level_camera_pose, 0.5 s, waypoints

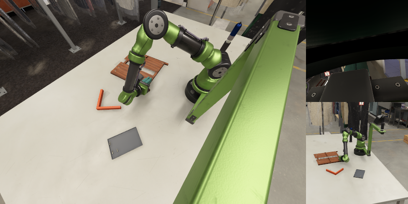R -25 495 426, 49 34 81, -86 0 52, 6. Camera 528, 0 88 48, 100 0 0
R494624357549534581414500552006

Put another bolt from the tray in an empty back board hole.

R494620355551536578416500555021
